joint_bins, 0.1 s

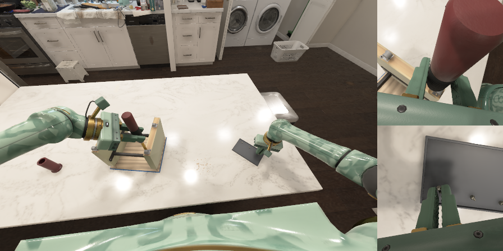R joints 28 54 -49 82 81 -81 -113, 399 -416 26, 0 -1 -100, 40 92 0, 6. L joints 51 65 -63 126 104 -49 -16, 390 130 295, 20 -76 -62, -97 -25 0, 29. Torso joints 411. Base. Camera 116 -8 681, 61 -6 -79, -11 -99 0

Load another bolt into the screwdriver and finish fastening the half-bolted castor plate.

127 126 128 126 126 130 127 16 128 128 128 128 128 128 128 0 128 128 128 128
